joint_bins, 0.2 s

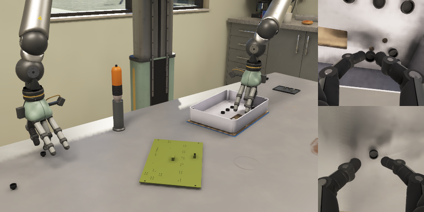R joints 51 84 -117 69 -25 15 74, 231 -705 45, 1 1 -100, 98 21 2, 30, tips 0 -25 145, 23 103 129, 0 23 146, -23 103 129. L joints 61 23 -104 89 -64 -26 80, 419 89 48, 0 0 -100, -29 96 0, 13, tips 0 15 145, 23 -91 138, 0 -15 146, -23 -91 138. Torso joints 886. Base. Camera 1172 -986 514, -73 58 -35, 62 78 1

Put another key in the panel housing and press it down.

128 128 128 128 128 128 128 61 128 128 128 128 128 128 128 128 128 128 128 128 128 128 128 128 128 128 128 0 128 128 128 128 128 128 128 128 128 128 128 128 128 128 128 128
